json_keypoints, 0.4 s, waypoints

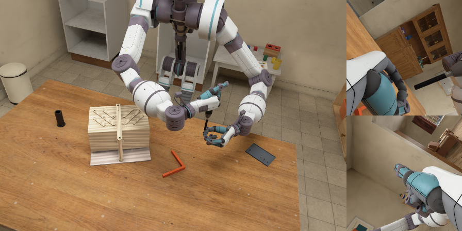R 548 311 458, -100 -2 10, -2 100 5, 0, tips 85 117 99, 32 52 85, 7 49 80. L 622 317 225, 22 -97 6, -97 -21 12, 0, tips 24 -51 132, 28 -66 136, 9 -55 82. Base. Camera 1587 381 1150, -74 -17 -65, -29 95 8
{"right": {"points": [667.0, 313.1, 446.0, 547.7, 300.5, 457.0, 547.4, 320.5, 458.0], "thumb": [85.1, 117.0, 98.5], "index": [32.1, 51.8, 85.2], "middle": [6.8, 48.8, 79.6]}, "left": {"points": [595.5, 434.1, 218.2, 612.2, 315.1, 226.0, 631.6, 319.3, 223.6], "thumb": [24.2, -51.2, 132.0], "index": [27.7, -65.7, 136.5], "middle": [9.0, -55.2, 81.8]}, "base": [0.0, 0.0, 0.000]}

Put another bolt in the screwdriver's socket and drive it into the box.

{"right": {"points": [666.1, 306.9, 444.9, 546.2, 309.1, 455.9, 548.4, 329.0, 456.8], "thumb": [83.9, 118.3, 98.8], "index": [32.5, 52.2, 81.6], "middle": [6.9, 50.6, 75.7]}, "left": {"points": [595.9, 433.0, 213.3, 612.1, 314.4, 226.4, 631.7, 318.6, 224.5], "thumb": [24.4, -52.8, 131.8], "index": [28.0, -62.3, 134.2], "middle": [9.0, -55.1, 81.1]}}
